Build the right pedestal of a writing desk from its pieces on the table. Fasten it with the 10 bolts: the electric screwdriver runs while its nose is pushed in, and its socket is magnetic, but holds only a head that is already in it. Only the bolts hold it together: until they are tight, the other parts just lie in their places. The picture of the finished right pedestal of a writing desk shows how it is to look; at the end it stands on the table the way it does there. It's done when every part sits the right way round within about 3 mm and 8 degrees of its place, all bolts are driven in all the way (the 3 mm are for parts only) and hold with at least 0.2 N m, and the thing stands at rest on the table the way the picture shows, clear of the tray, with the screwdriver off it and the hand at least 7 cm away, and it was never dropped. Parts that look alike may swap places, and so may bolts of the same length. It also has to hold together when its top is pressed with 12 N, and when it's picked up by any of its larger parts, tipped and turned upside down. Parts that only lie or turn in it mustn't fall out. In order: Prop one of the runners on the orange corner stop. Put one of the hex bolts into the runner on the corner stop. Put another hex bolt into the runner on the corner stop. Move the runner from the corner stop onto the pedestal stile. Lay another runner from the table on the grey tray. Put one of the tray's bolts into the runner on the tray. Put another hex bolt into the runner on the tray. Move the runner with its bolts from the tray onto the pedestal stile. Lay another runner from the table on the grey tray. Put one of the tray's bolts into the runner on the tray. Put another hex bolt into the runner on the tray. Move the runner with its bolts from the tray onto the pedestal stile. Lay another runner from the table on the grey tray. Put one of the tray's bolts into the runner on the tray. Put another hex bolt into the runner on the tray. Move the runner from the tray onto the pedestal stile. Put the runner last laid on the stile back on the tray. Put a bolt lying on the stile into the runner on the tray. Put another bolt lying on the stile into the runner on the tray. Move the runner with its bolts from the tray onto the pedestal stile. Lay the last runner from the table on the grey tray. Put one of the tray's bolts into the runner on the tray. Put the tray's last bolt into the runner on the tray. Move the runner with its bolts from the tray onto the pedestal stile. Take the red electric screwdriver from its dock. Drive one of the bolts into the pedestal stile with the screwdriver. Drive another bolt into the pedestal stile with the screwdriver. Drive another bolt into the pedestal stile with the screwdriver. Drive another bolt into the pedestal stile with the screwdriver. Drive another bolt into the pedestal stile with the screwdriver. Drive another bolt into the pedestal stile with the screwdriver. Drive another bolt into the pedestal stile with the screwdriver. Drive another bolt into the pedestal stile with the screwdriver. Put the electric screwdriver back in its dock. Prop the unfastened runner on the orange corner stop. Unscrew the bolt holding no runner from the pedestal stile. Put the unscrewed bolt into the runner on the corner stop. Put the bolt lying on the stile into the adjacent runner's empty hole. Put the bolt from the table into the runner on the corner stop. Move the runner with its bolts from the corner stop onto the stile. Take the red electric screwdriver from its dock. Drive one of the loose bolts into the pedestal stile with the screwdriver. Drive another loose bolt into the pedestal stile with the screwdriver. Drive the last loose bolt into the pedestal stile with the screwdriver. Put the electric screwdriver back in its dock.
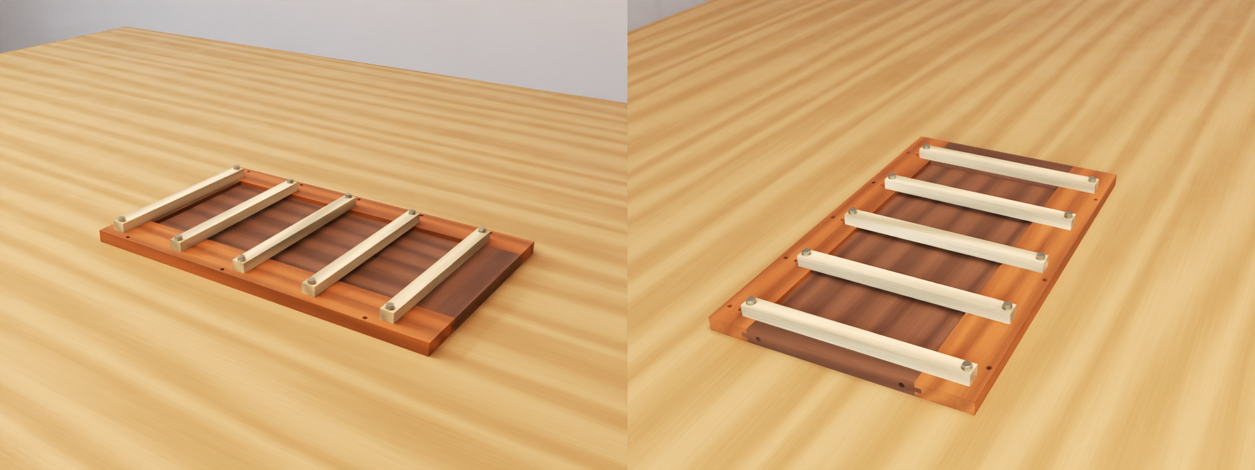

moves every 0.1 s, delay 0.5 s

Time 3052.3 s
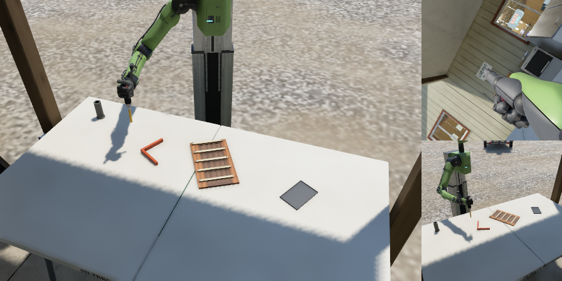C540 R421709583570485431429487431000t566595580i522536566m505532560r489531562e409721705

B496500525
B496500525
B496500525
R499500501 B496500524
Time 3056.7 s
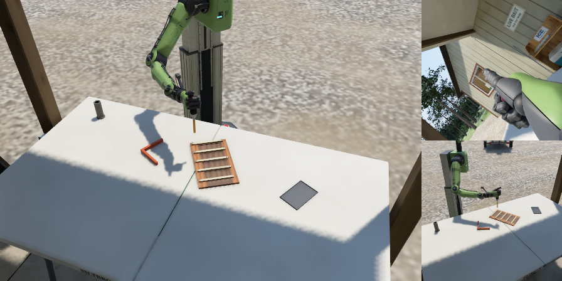C540 R498709570595486473471487405000t566595580i522536566m505532560r489531561e432718673

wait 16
R500503501
R499510501
R498520501501501500500
R497530501502502500500
R497537502502503501500
R498541504502503501500
R499539505502503501500r500502495
R500533504501503501500
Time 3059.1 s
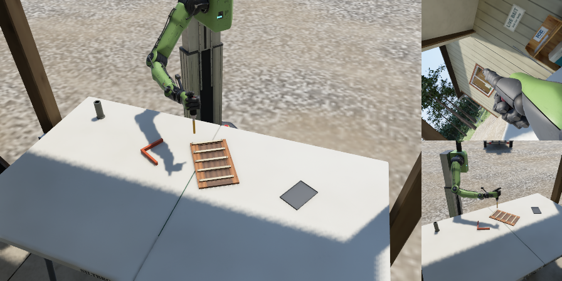C540 R498712570595486473471487405000t566595580i522536566m505532560r489531561e434720674

R500525503501502501500
R500518502501502501500
R500511501
hold
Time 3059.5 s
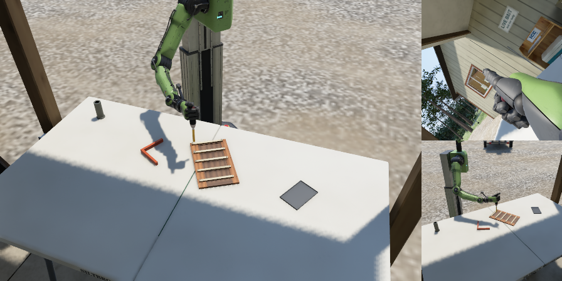C540 R496729570594487468467490406000t566595580i522536566m505532560r489531561e440726677

hold
R500499500
hold
hold
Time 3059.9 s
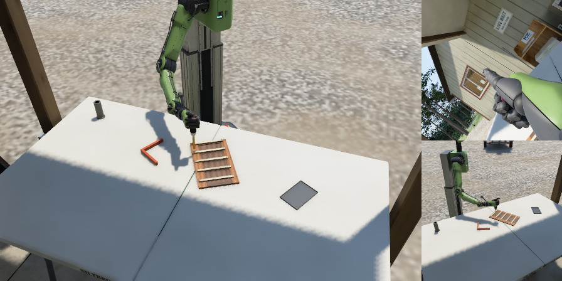C540 R496740571593488465464491407000t566595580i522536566m505532560r489531561e445728677

hold
hold
hold
hold
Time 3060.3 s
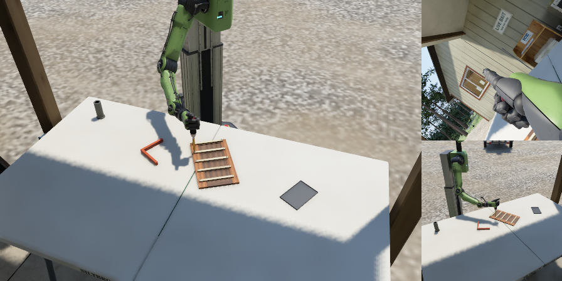C540 R496740571593488465464491407000t566595580i522536566m505532560r489531561e445728677

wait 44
R501500501
R501501502
R501502501
R500502501
hold
R500501501
hold
R500500500
R500500500
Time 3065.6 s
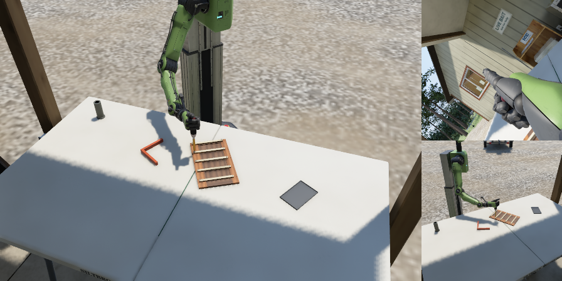C540 R496741571593488464463491407000t566595580i522536566m505532560r489531561e446729677

R500501501
R500501501500500500500
Rr500502495
hold
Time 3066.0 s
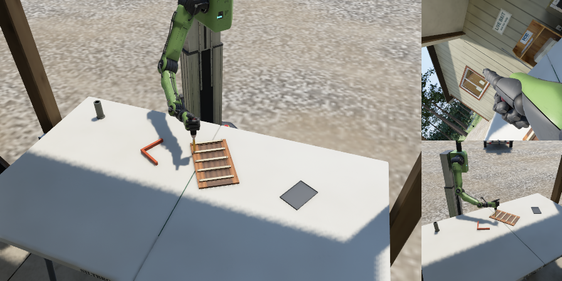C540 R496742571593488464463491407000t566595580i522536566m505532560r489531561e446729677

hold
R500500500500500500500i500502495
hold
hold
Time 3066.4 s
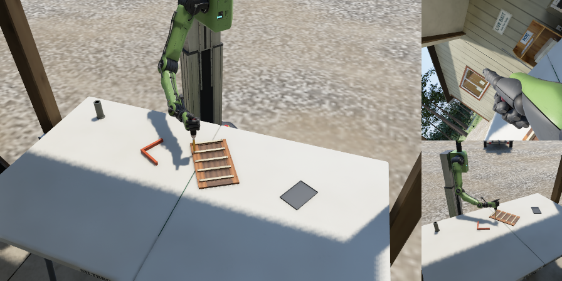C540 R496742571593488464463491407000t566595580i522536566m505532560r489531561e446729677

hold
hold
hold
hold
hold
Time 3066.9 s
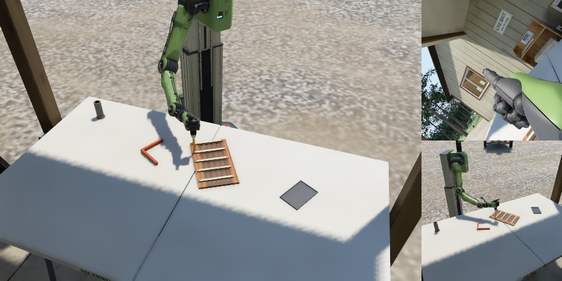C540 R496742571593488465463490407000t566595580i522535566m505532560r489531561e446729677

hold
hold
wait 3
R501501499
R501502498501501500500
